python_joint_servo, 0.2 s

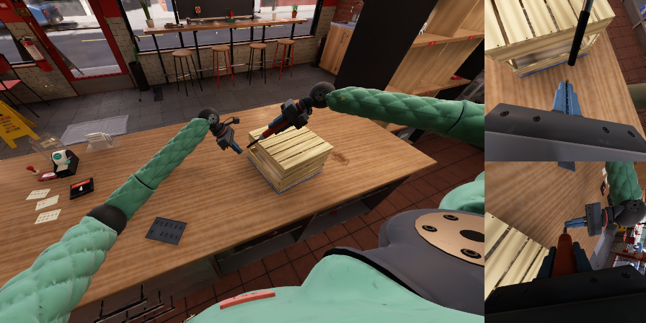R joints 57 84 -63 122 -71 48 -128, 647 -377 1093, 30 64 -71, 30 64 71, 31. L joints 52 8 -58 89 77 -86 131, 708 -241 960, -26 -52 -81, -90 43 0, 2. Torso joints 763. Base. Head -21 46. Camera 138 -37 1523, 64 -25 -73, -36 -93 0
right.servo_j([0.991, 1.464, -1.093, 2.128, -1.231, 0.844, -2.236])
right.gripper.move(0.031)
left.servo_j([0.905, 0.142, -1.016, 1.553, 1.339, -1.500, 2.283])
left.gripper.move(0.002)
torso.move(0.763)
base.move(0.000, 0.000, 0.000)
head.move(-0.371, 0.802)

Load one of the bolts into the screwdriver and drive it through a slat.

right.servo_j([0.991, 1.465, -1.092, 2.128, -1.228, 0.842, -2.239])
right.gripper.move(0.021)
left.servo_j([0.906, 0.138, -1.016, 1.550, 1.339, -1.499, 2.283])
left.gripper.move(0.000)
